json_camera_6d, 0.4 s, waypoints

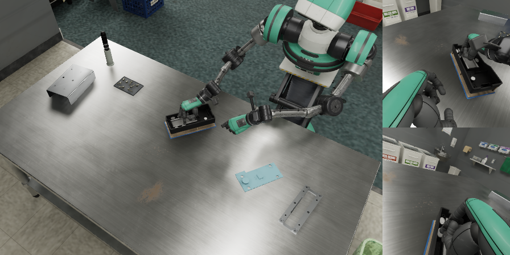R -31 -24 1672, -23 85 47, -93 -6 -35, 0, tips 21 44 80, 17 47 124, 7 44 74, -10 40 66, -22 39 59. L 191 -24 1603, -12 4 99, 91 -39 12, 16, tips 17 -25 107, 17 -69 108, 6 -43 74, -9 -40 66, -22 -39 60. Base. Camera 1349, -1 -63 -77
{"right": {"position": [-0.031, -0.024, 1.672], "rotation": [0.271, 0.524, -0.807, -0.934, -0.059, -0.352], "gripper": 0.000, "thumb": [0.021, 0.044, 0.080], "index": [0.017, 0.047, 0.124], "middle": [0.007, 0.044, 0.074], "ring": [-0.010, 0.040, 0.066], "little": [-0.022, 0.039, 0.059]}, "left": {"position": [0.191, -0.024, 1.603], "rotation": [-0.394, -0.919, -0.014, 0.912, -0.393, 0.122], "gripper": 0.016, "thumb": [0.017, -0.025, 0.107], "index": [0.017, -0.069, 0.108], "middle": [0.006, -0.043, 0.074], "ring": [-0.009, -0.040, 0.066], "little": [-0.022, -0.039, 0.060]}, "base": [0.000, 0.000, 0.000]}

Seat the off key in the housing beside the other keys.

{"right": {"position": [-0.017, -0.021, 1.682], "rotation": [0.270, 0.525, -0.807, -0.935, -0.058, -0.350], "gripper": 0.000, "thumb": [0.021, 0.044, 0.080], "index": [0.017, 0.048, 0.125], "middle": [0.007, 0.044, 0.074], "ring": [-0.010, 0.040, 0.065], "little": [-0.021, 0.039, 0.059]}, "left": {"position": [0.191, -0.024, 1.604], "rotation": [-0.394, -0.919, -0.014, 0.912, -0.393, 0.123], "gripper": 0.016, "thumb": [0.017, -0.025, 0.107], "index": [0.017, -0.068, 0.108], "middle": [0.006, -0.043, 0.074], "ring": [-0.010, -0.040, 0.066], "little": [-0.021, -0.039, 0.060]}, "base": [0.000, 0.000, 0.000]}
